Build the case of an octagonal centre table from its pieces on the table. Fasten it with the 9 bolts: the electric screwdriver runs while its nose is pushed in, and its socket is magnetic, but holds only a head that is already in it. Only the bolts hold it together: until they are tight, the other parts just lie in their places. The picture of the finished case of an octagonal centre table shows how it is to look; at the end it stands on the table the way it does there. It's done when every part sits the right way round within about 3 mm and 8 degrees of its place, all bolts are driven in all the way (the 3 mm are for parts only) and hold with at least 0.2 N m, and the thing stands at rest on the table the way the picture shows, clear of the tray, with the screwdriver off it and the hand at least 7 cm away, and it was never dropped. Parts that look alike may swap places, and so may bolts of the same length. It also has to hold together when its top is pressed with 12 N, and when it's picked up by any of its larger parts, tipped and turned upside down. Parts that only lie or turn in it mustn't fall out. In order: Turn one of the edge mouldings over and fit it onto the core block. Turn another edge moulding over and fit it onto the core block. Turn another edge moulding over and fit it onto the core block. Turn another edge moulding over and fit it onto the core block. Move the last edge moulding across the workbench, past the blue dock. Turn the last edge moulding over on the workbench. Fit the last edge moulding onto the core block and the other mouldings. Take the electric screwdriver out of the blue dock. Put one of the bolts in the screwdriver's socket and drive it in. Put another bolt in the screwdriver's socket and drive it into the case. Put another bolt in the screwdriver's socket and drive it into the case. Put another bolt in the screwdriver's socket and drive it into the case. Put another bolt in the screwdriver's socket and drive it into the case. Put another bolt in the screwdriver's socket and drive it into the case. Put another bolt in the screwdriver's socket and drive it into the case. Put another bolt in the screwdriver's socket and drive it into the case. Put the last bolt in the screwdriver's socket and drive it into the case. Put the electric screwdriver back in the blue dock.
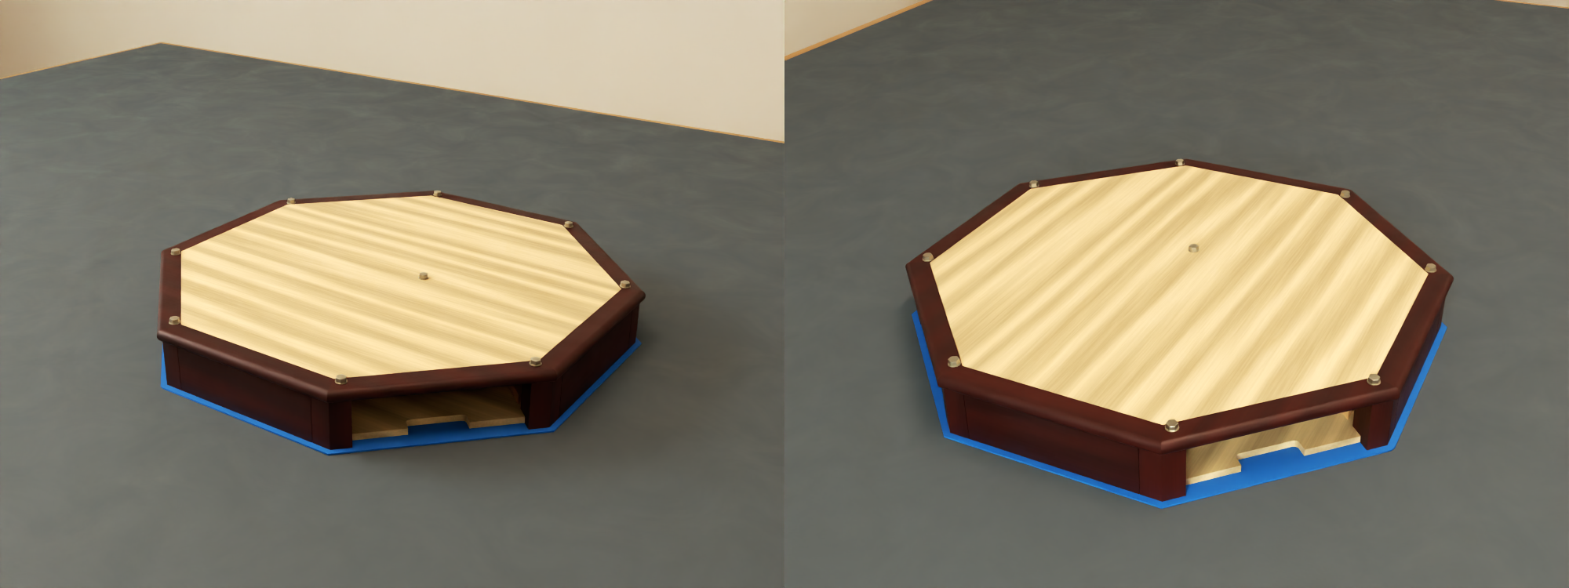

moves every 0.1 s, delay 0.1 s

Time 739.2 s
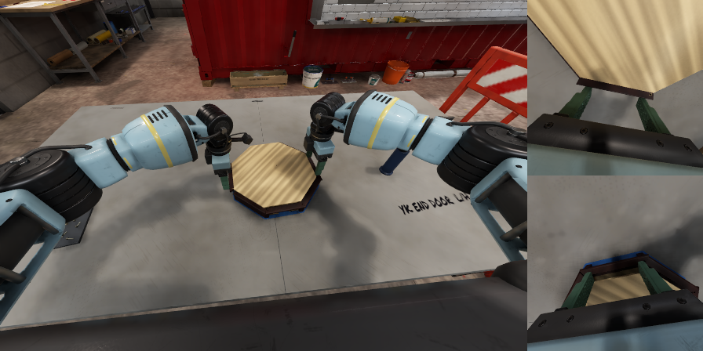C551 R547621358504600500518499402079e595555300 L469621343496600498519499402079e417560289 E495551

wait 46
R487500498 L513499501
R487501499 L513500502
R487502500499499504500 L513500502
R486502499 L513500502
R486502498 L513500501
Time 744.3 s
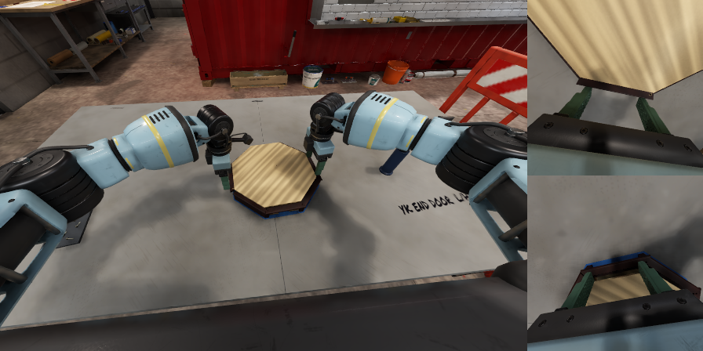C551 R547621359504600500519499402079e594555300 L470622344496600498519499402079e418560290 E495551

R487502497 L513500501
R487502497 L513500500
R486502497 L512500500
R486501497 L512500500
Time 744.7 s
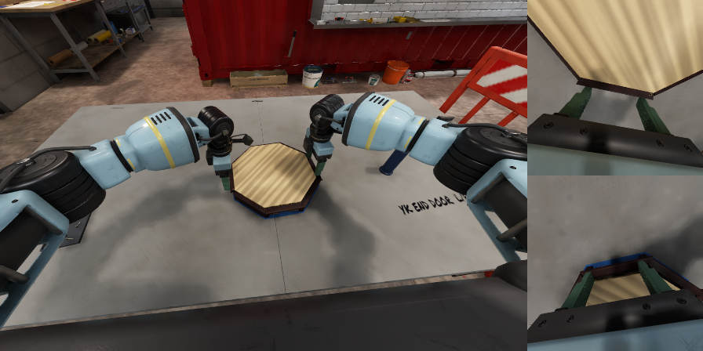C551 R547623359504600500519499402079e594556300 L470623344496600498519499402079e418561289 E495551

R486501497 L512500501
hold
R500500500500500500500 L500500500500500500500
hold
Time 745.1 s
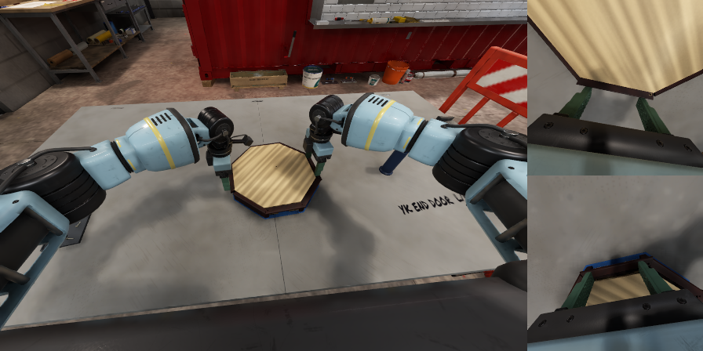C551 R547623359504600500519499402079e594556300 L469623344496600498519499402079e418561290 E495551

hold
hold
hold
hold
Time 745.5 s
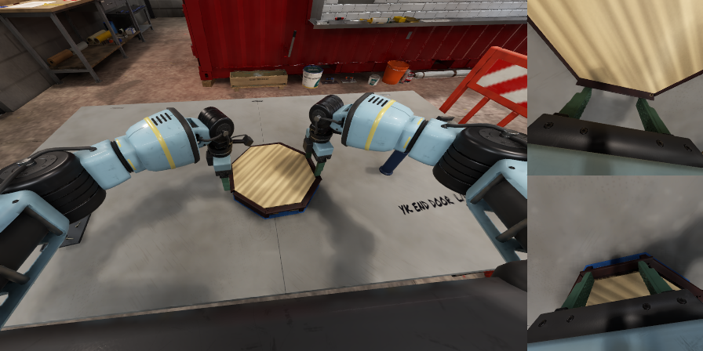C551 R547623359504600500519499402079e594556300 L470623344496600498519499402079e418561290 E495551

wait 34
R501499501 L499499500
R502499501 L498499500
R503498501 L497498500
R504497500 L496497499
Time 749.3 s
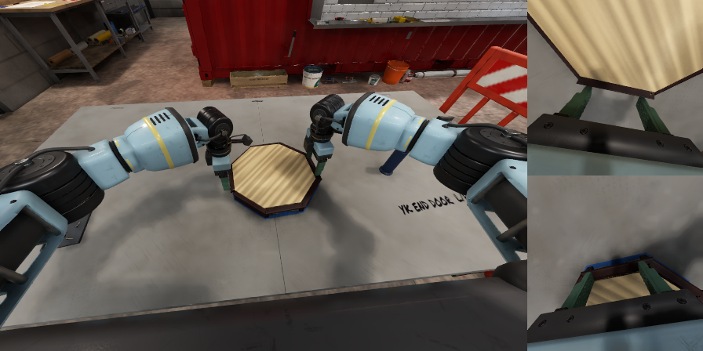C551 R548622359504600500519499402079e594556300 L469623344496600498519499402079e417561289 E495551

R506497501500500500487 L496496499500500500488
R507498502500500501500 L497495499
R508498502500500501465 L498495499500500499477
R509498502500500501500 L499495499500500498500
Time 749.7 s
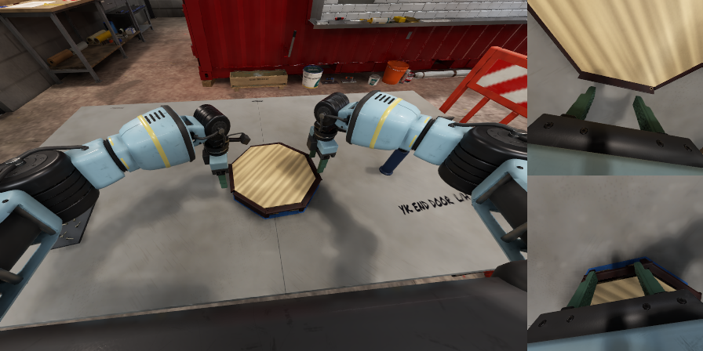C551 R551621360503600500519500402053e596555299 L467621343497600498519499402053e415560289 E495551

R508499501500500502474 L501497499501500498474
R506501501499500502500 L503500500501500498500
R504505500499500501490 L503504500500500499487
R502507500500500501500 L501507500500500499500
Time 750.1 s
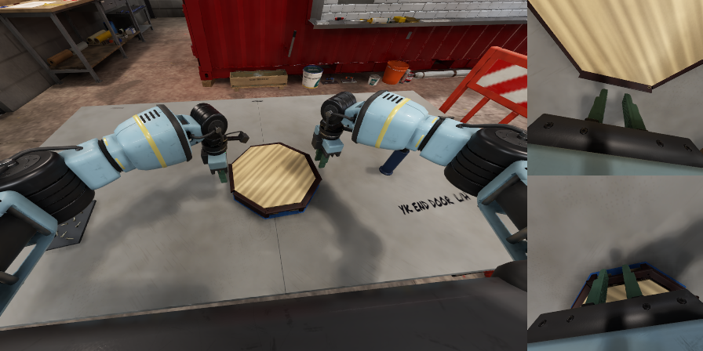C551 R554622360500600499519499402020e598556299 L468621343499600499519499402020e414560289 E495551

R501508500 L500509500
R500509500 L500510500
R500508500 L500509500
R500506500 L500506500
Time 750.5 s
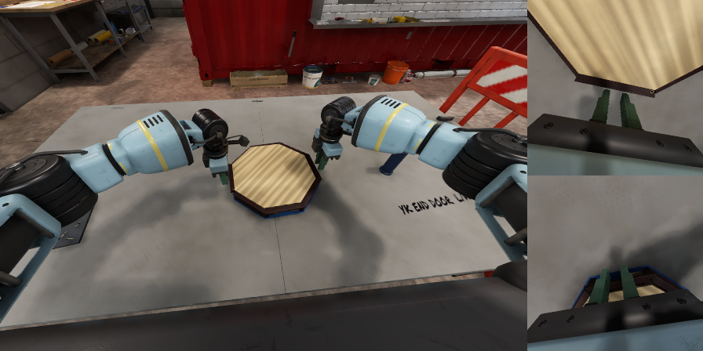C551 R554625360500600500519500402020e598557298 L468625343500600499519499402020e415562288 E495551

R500504500 L500503500
hold
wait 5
R499500500 L501500500
R498500500 L503500500
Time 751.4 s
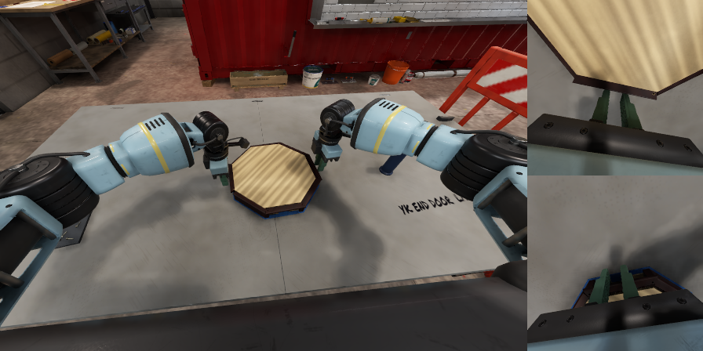C551 R554626360500600500519500402020e598558298 L468626343500600499519499402020e415562288 E495551

R497500500 L504500500
R497500499 L503500500
R498500499 L503500501
R498501500 L503499501
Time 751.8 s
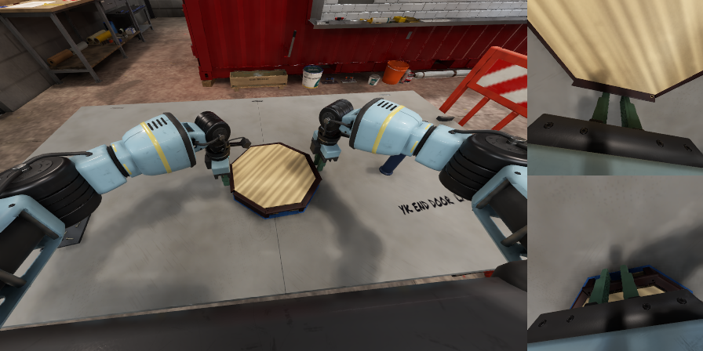C551 R553626360500600500519500402020e597558298 L470626343500600499519499402020e416562288 E495551

R498500500 L503499501
R498500499 L503500501
R498500500 L503500500
R498500500 L503500500
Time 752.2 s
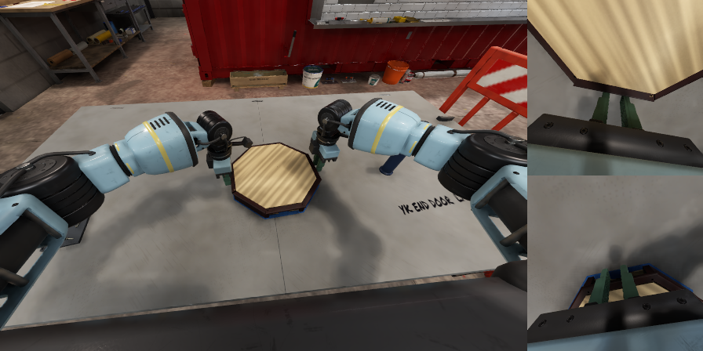C551 R552626360500600500519500402020e597558299 L471625344500600499519499402020e417562289 E495551

hold
hold
hold
hold
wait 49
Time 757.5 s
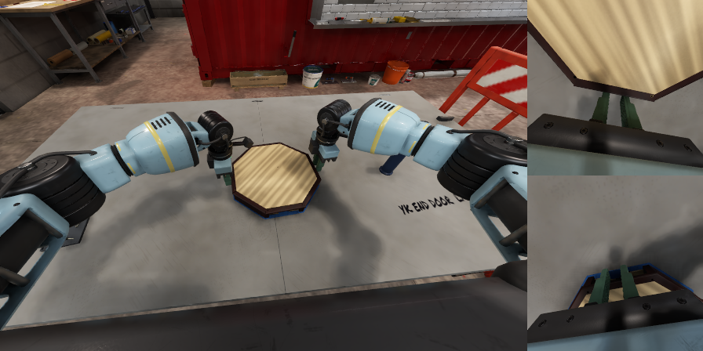C551 R552626360500600500519500402020e597558299 L471625344500600499519499402020e417562289 E495551

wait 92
R500500500 L500500500
R502500500 L498500500
R504500500 L496500499
R505500501 L495500499
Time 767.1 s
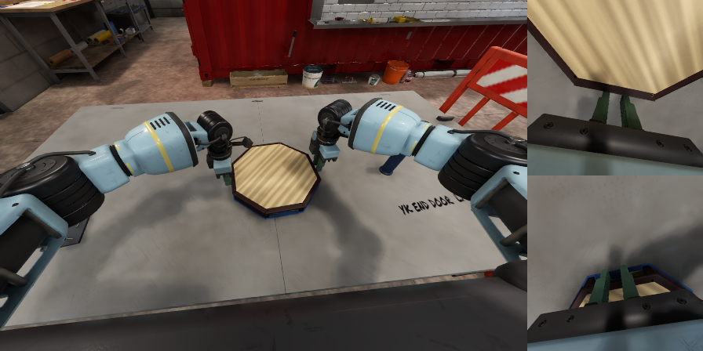C551 R553626360500600500519500402020e597558298 L470625343500600499519499402020e416562289 E495551

L496500499
R501500500
L500500500
hold
hold
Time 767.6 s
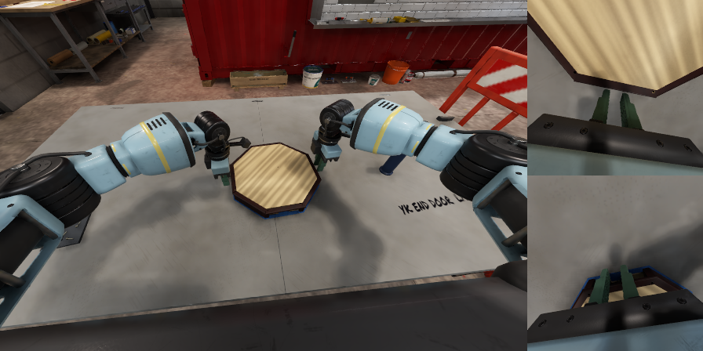C551 R553626360500600500519500402020e598558298 L469625343500600499519499402020e415562288 E495551

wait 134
L500500500500500500494
L500497500
L500493500500500500489
L500489502
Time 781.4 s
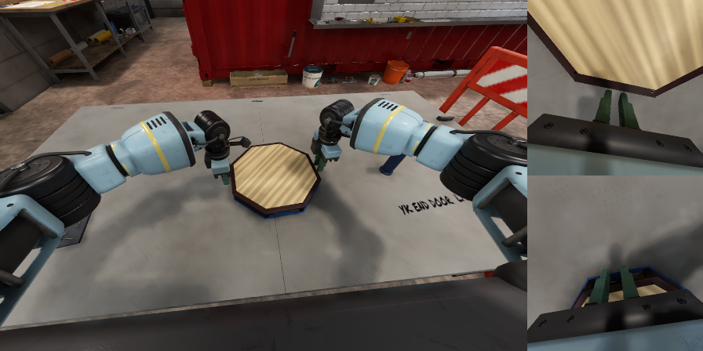C551 R553626360500600500519500402020e598558298 L469624343500600499519499402003e415562288 E495551

L502487505500500500495
L505489511
L507493517
L508497520
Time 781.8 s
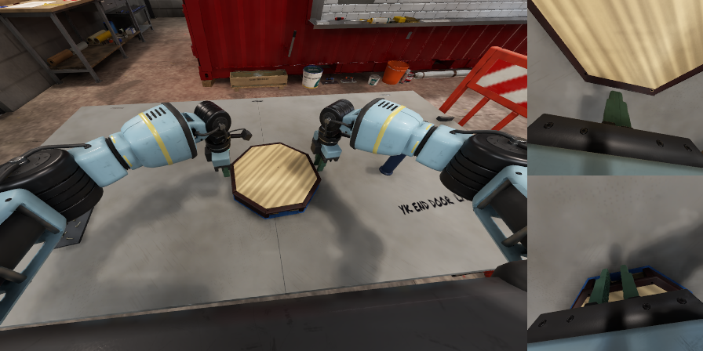C551 R553626360500600500519500402020e598558298 L471619348500600499519499402000e420559290 E495551

L509500521
L508502517
L506503511
L503504506
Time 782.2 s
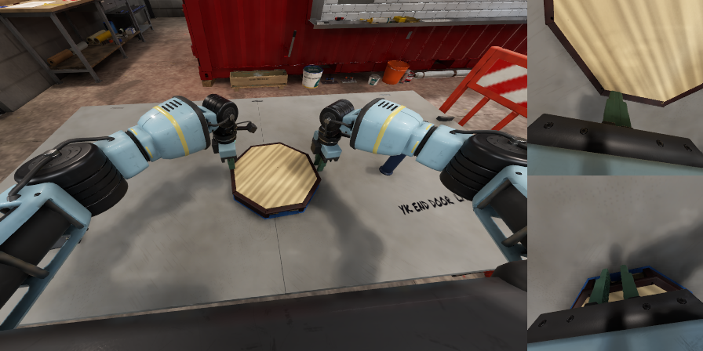C551 R553626360500600500519500402020e598558298 L474620355500600499519499402000e430559292 E495551

hold
L500502500
hold
hold
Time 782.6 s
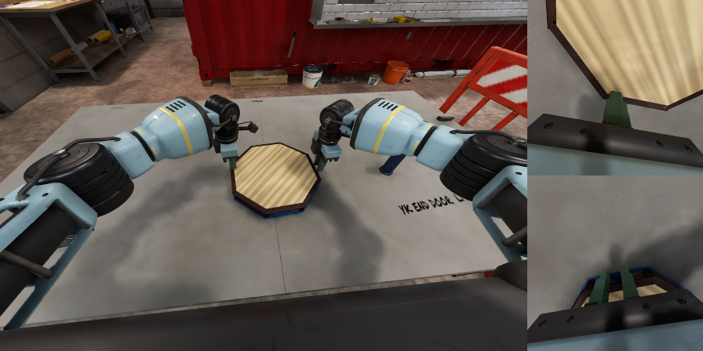C551 R553626360500600500519500402020e598558298 L475621356500600500519500402000e431559292 E495551

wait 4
L499501500
L499502500
L500503500
hold
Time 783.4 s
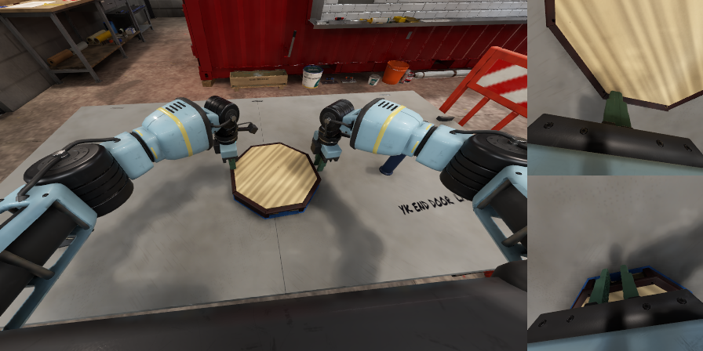C551 R553626360500600500519500402020e598558298 L474622356500600500519500402000e431559292 E495551

L500502500
L500502500
L500502499
L500502500
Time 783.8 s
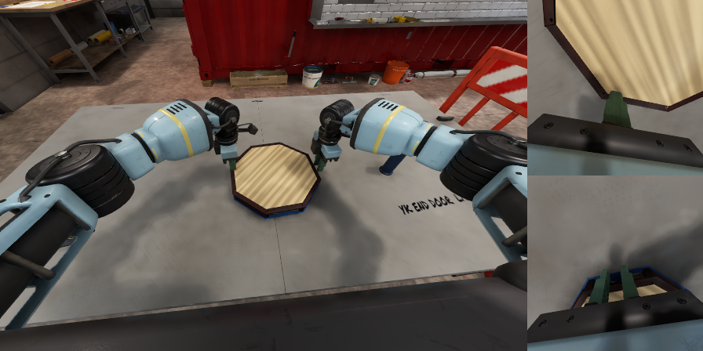C551 R553626360500600500519500402020e598558298 L475622355500600500519500402000e431560292 E495551

L500502500
L500502500
L501503500
hold
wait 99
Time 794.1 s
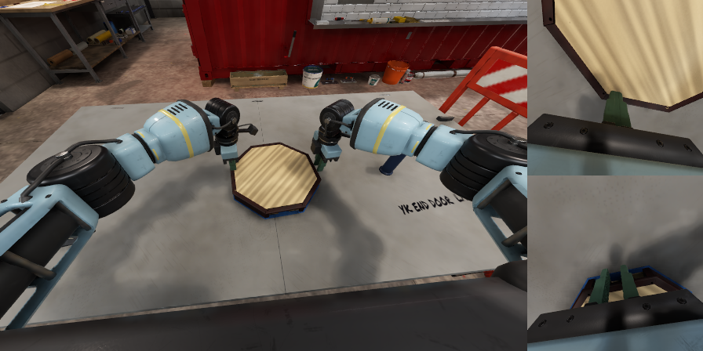C551 R553626360500600500519500402020e598558298 L474623356500600500519500402000e431560292 E495551

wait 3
R500499501 L501502500
R501496501 L501500500
R501492500 L500496500
R501487499 L500491500
R500481499 L500485500
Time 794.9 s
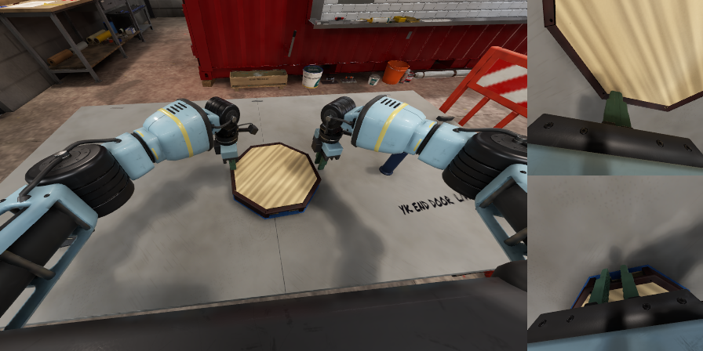C551 R554623360500600500519500402020e598556298 L474621356500600500519500402000e430559292 E495551

R499476499 L500480500
R500475499 L500478500
R500477500 L500479500
R500482501 L500483500
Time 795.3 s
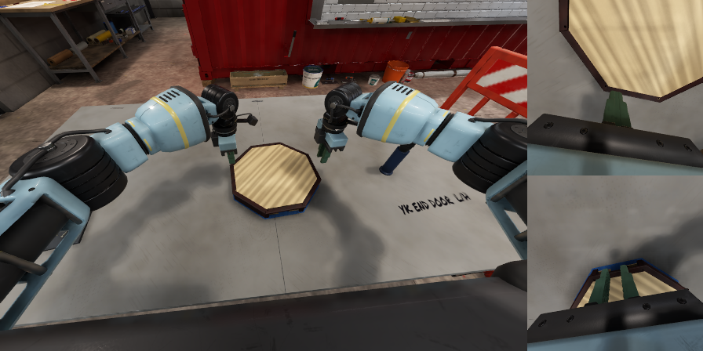C551 R554612360500600500519500402020e600552298 L475612356500600500519500402000e429554293 E495551

R500488500 L500488500
R500493500 L499493500
hold
hold
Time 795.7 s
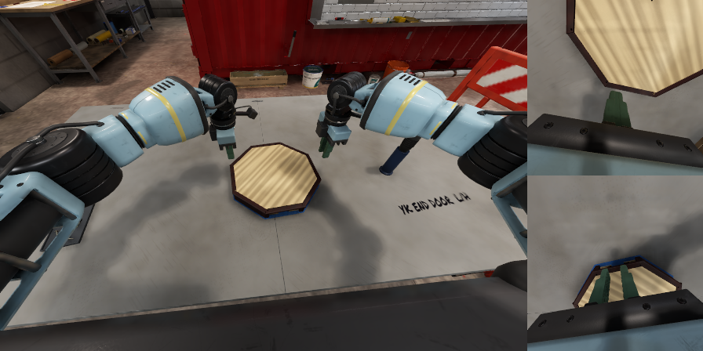C551 R554609360500600500519500402020e600550298 L474608356500600500519500402000e429553293 E495551

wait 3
B502498500
B508493500
B517486500
B525479501
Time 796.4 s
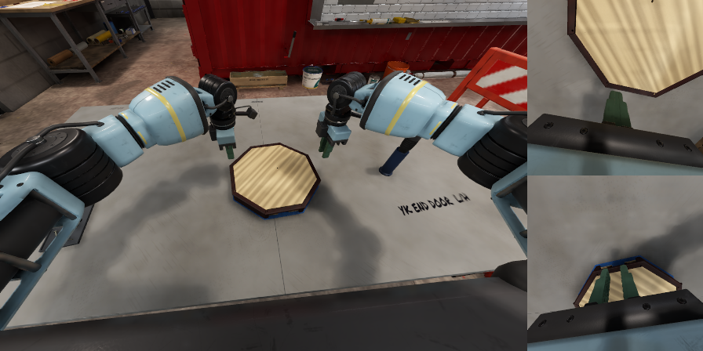C551 R554608360500600500519500402020e602550301 L475608356500600500519500402000e430553295 E495551

B531473501
B535469501
L501500500 B537468501
R500500500 B538468501
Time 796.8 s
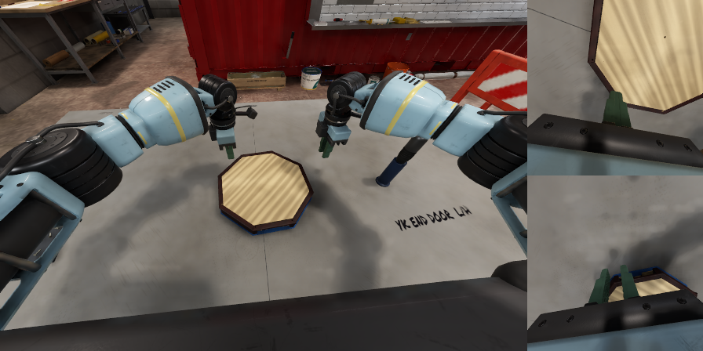C551 R554609360500600500519500402020e602550301 L474608356500600500519500402000e430553295 E495551

B536469501
B532472501
B527477501
B520483500
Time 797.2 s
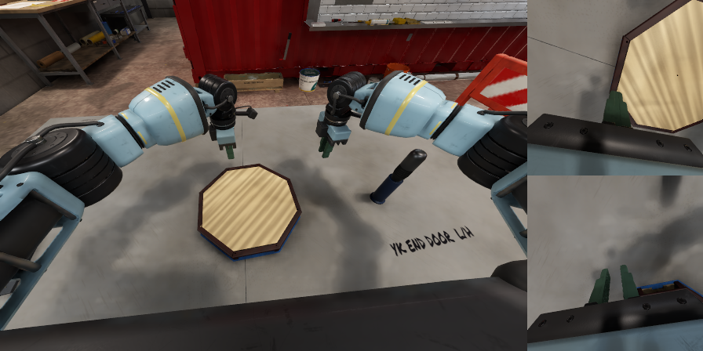C551 R553609360500600499519500402020e601550299 L474608355500600499519499402000e429553294 E495551

B512489500
hold
hold
hold
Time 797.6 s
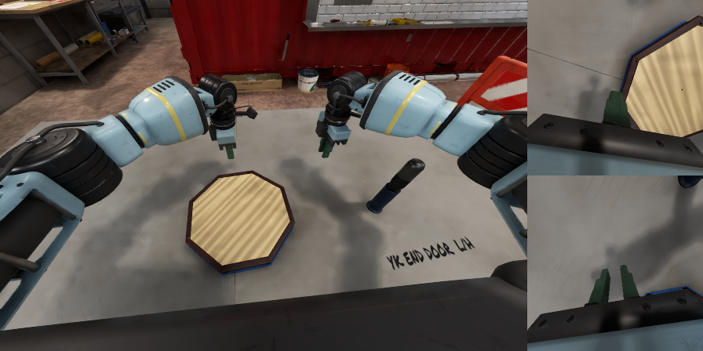C551 R553609360500600499519499402020e600550298 L474608355500600499519499402000e428553293 E495551

hold
hold
hold
hold
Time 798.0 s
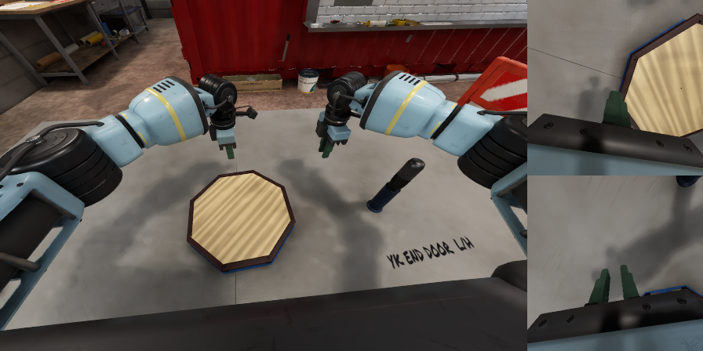C551 R553609360500600500519500402020e600550298 L474608355500600500519500402000e429553293 E495551

hold
hold
hold
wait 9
R499499499500501500500 L500499500500502500500
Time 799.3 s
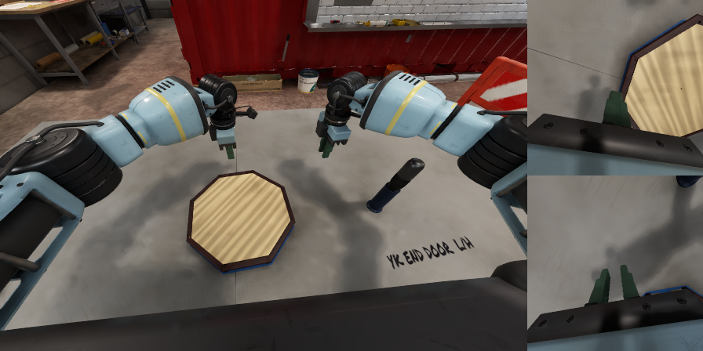C551 R553609360500600500519500402020e600550298 L474608355500600500519500402000e429553293 E495551

R497498495500503500500 L500497500500506500500
R493497489500505500500 L500494500500511500514
R488496482500508500500 L501490499500518500507
R484496476500512500500 L501489499500526500507
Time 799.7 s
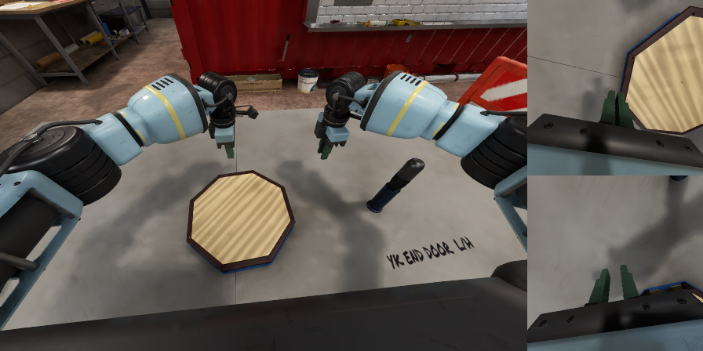C551 R550607355500600500511500401020e602550298 L475606355500600500502500400004e429551293 E495551

R480495469500516500500 L502492499500533500500
R476496463499518500500 L503498499499538500512
R474497461499519500500 L503505499499541500500
R473498460500520500500 L502512499500543500503
